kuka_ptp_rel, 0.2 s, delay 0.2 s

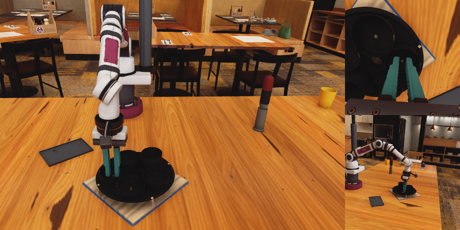R joints 1 57 67 -20 69 168, 505 -10 55, -4 -1 -100, -12 -99 2, 13. Camera 1101 59 519, -89 13 -44, 13 99 4

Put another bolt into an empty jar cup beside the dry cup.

PTP_REL {A1 0.41, A2 -1.66, A3 -0.02, A4 -0.38, A5 2.13, A6 -2.56}
